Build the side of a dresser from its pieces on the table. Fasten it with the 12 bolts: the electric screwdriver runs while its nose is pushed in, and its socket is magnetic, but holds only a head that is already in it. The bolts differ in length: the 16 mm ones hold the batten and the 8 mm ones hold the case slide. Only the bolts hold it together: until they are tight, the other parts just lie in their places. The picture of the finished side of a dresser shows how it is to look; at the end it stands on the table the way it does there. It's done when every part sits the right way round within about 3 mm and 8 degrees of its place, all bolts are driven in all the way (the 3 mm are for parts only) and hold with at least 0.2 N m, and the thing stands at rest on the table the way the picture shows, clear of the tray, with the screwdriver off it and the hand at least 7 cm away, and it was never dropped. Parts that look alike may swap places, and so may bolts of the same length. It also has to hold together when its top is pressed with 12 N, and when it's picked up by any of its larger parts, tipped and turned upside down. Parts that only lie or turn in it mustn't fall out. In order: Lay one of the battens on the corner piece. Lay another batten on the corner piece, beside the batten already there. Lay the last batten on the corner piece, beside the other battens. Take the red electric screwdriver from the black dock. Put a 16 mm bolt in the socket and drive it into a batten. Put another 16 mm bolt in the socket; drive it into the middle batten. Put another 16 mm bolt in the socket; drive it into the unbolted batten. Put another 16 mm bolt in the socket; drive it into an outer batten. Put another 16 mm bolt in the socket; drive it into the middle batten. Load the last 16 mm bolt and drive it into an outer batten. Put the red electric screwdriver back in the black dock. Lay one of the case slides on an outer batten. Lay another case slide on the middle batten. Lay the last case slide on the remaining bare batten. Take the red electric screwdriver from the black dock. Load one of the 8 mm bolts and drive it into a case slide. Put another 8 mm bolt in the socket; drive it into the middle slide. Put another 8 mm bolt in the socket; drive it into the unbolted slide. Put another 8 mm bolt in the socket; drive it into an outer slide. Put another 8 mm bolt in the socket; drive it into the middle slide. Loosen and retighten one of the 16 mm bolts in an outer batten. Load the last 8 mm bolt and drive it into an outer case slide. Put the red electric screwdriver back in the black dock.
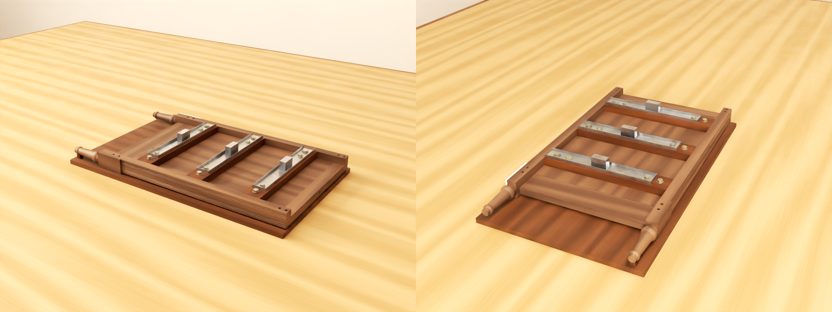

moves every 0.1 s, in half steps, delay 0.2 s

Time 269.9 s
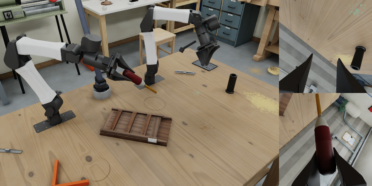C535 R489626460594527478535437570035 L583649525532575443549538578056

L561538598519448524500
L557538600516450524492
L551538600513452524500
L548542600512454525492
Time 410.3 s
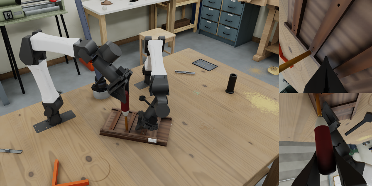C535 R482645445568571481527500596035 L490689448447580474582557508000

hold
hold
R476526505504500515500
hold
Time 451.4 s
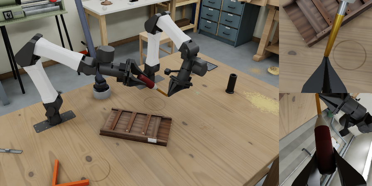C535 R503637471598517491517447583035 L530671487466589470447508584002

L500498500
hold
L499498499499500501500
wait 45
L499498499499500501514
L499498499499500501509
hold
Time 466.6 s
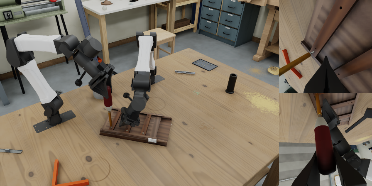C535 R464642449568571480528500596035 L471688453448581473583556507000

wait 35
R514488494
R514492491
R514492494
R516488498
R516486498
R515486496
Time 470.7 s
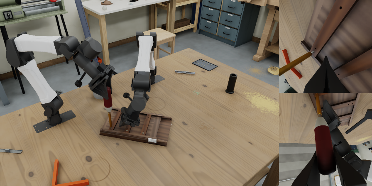C535 R464643449568571481528500596035 L471688453448581473583556507000

hold
R515486496
R514488494496500490500
hold
R514488494497500492500
R513490493
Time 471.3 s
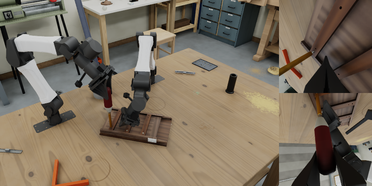C535 R464643449568571481528500596035 L471688453448581473583556507000

R511492494
R510494496497500494500
R507494496497500497500
R507496496499500499500
hold
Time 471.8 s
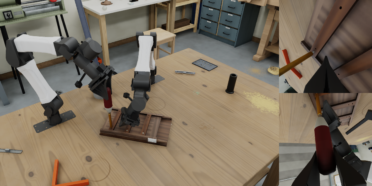C535 R464644449568570480528500596035 L471688453448581473583556507000

hold
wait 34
L500502497
R503498497 L503504497500500500500
R501500499499500499500 L504506496
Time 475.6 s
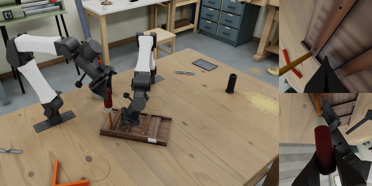C535 R464644449568571481528500596035 L471688453448581473583556508000

R497504500500500503500 L506506494500500500500
R494508500500500506500 L506508497501498499500
R490514502502500507500 L506510500
R486518500502500510500 L506510500501500496500
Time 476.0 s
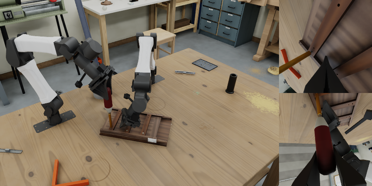C535 R464644449568571481528500596035 L471689452448581473583556508000

R483522503 L506510500
R479524505502500513500
R477526506503500514500
hold
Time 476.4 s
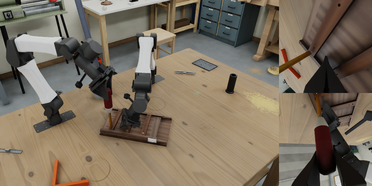C535 R464644449568571481528500596035 L471689452447581474582556509000

R477524503
R477524503
hold
R477524506
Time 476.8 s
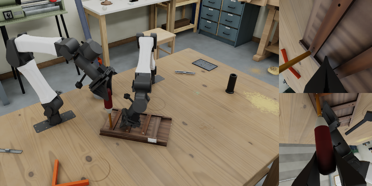C535 R464645449568571481528500596035 L471689452447581474582556509000

hold
hold
R476524505
hold
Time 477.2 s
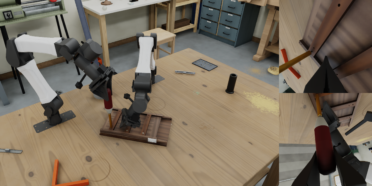C535 R464645449568571481528500596035 L471689452447581474582556509000

hold
R476526505
hold
R477524506
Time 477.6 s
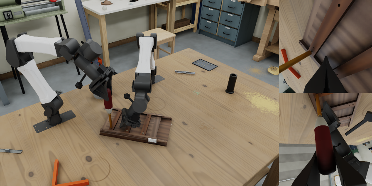C535 R464645449568571481528500596035 L471689452447581474582556509000

hold
R479524505504500515500
R476524505
hold
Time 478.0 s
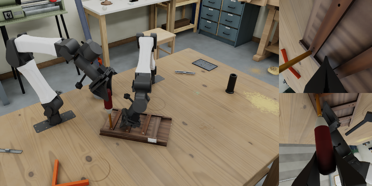C535 R464645449568571481528500596035 L471689452447581474582556509000

hold
R476526505
hold
hold
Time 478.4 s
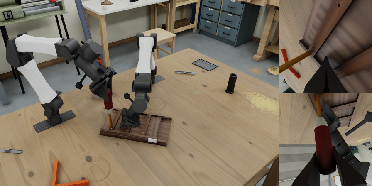C535 R464645449568571481527500596035 L471689452447581474582556509000

hold
hold
hold
R475526506
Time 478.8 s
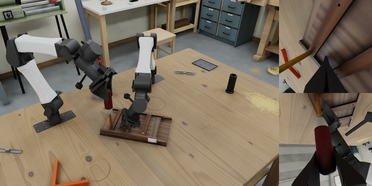C535 R464645449568571481527500596035 L471689452447581474582556509000

hold
R475526506
hold
hold
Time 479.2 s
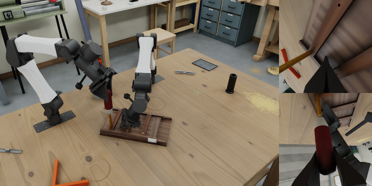C535 R464646449568571481527500596035 L471689452447581474582556509000

hold
hold
R475526506
hold
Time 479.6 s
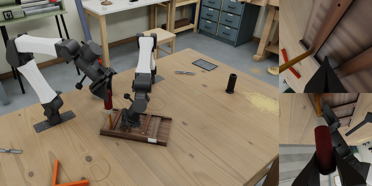C535 R464646449568571481527500596035 L471689452447581474582556509000

hold
hold
hold
hold
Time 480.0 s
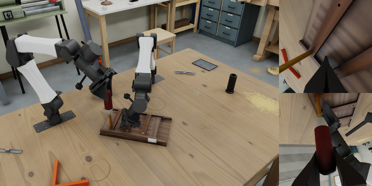C535 R464646449568571481527500596035 L471689452447581474582556509000

hold
hold
hold
hold
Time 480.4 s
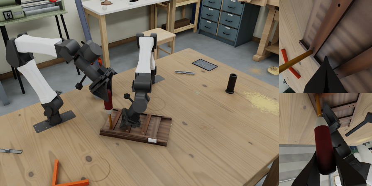C535 R464646449568571481527500596035 L471689452447581474582556509000

hold
hold
hold
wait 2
R477522506
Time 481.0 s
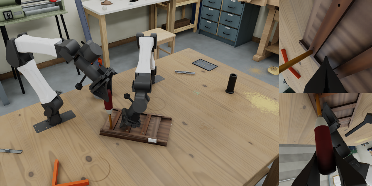C535 R464646449568571482526500597035 L471689452447581474582556509000

R482516505503502511500
R489508503502502507500
R499498501499502501500
R507488498499502496500
R513480496498502493500
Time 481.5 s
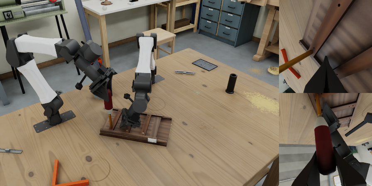C535 R464646449568571481527500596035 L471689452447581474582556509000

R514472494497502492500
R514458494
R514448494
R514450494
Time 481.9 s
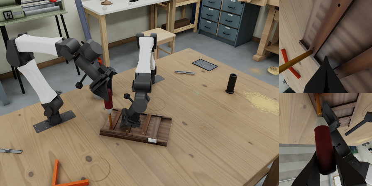C535 R464645449568571481527500596035 L471689452447581474582556509000

R514458494
hold
hold
hold
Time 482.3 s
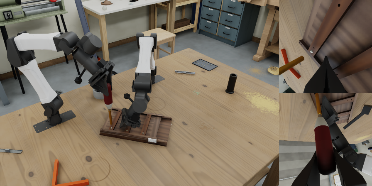C535 R464638449568570480527500596035 L471689452447581474582556509000

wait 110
L507506498
L506500497499500496500
L507488496497500497500
R513486496 L511474497497498497500
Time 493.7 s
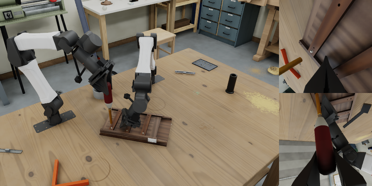C535 R464637449568570480527500596035 L471689452448581474582556509000

R517480497498504490500 L530462495497494497500
R525474500501506484500 L552460495500490497500
R541468504507512476500 L581468500501484496500
R558462506514518466500 L603480508501478493500
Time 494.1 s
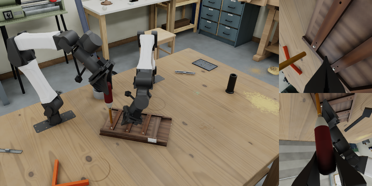C535 R465637449569570480528500596035 L474684452449581472582556510000

R575460512519522454500 L619486515503474491500
R585460516526526444500 L628490521504474493500
R588452521533528437500 L626492528506474494500
R585442527540526433500 L622492535507474493500
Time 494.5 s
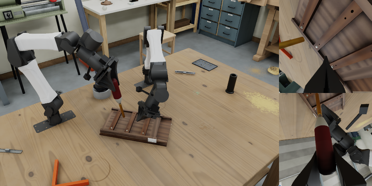C535 R474633452578559479538483591035 L494680453457583465582552523000

R571436530540520436500 L612496542507474493500
R556436529536514443500 L608500549506474494500
R538442521526510456500 L604502556506474494500
R527450512516506466500 L600500561507476496500
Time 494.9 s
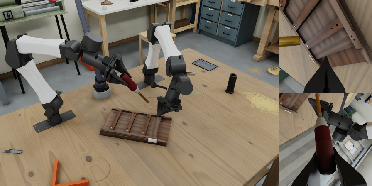C535 R486628457591536477539449576035 L517679459467586462579548539000

R518458507 L591498564507476496500
L586500567507476496500
R511462500 L583498569507474496500
L585496571508474497500
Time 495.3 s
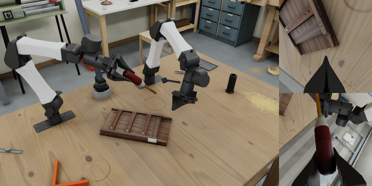C535 R489626460593528477536438570035 L536678470476588460572544553000

L586496569508472497500
L587498568510470496500
L593496565510466496500
L597494564511466497500
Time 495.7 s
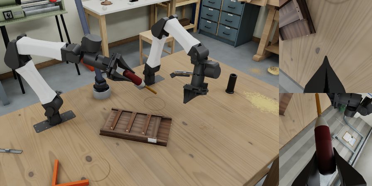C535 R489626460593528477535438570035 L552678483485591461562540568000

L600498569511464497500
L597502578511462497500
L592502583511462500500
L585502588511464500500
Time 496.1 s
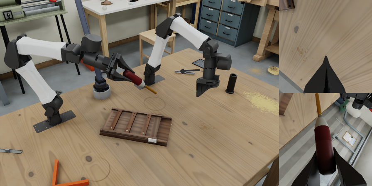C535 R489626460593528477535438570035 L571677496496593465545533583000

L576502591511464500500
L569502595511464500500
L565502599511464500500
L558502604511464503500
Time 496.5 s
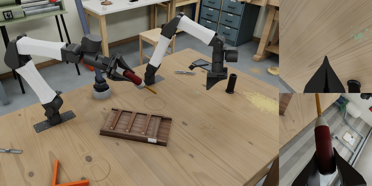C535 R489626460593528477535438570035 L587678512504596471524527593000

L552500604511466503500
L545500605510466504500
L543502608510466504500
L540504611510466504514
